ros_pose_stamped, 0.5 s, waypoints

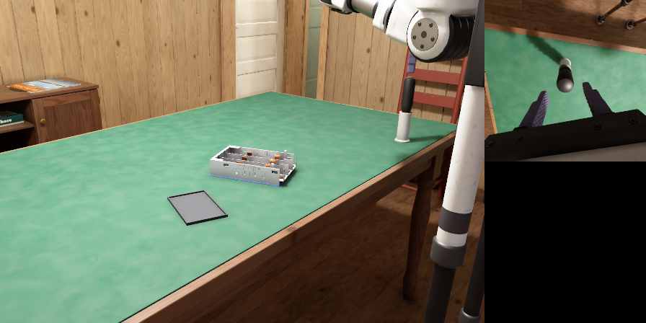R 495 -493 1005, 0 0 -100, -36 93 0, 60. Base. Camera -87 933 1224, 64 -69 -35, -73 -68 0
pose: {position: {x: 0.4947, y: -0.4932, z: 1.0050}, orientation: {x: -0.181, y: 0.983, z: 0.001, w: 0.000}}
gripper: {position: 0.0601}
base: {forward: 0.0000, left: 0.0000, turn_left: 0.000}

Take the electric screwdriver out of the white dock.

pose: {position: {x: 0.4945, y: -0.4932, z: 0.9897}, orientation: {x: -0.182, y: 0.983, z: 0.001, w: 0.000}}
gripper: {position: 0.0561}
base: {forward: 0.0001, left: -0.0002, turn_left: -0.001}
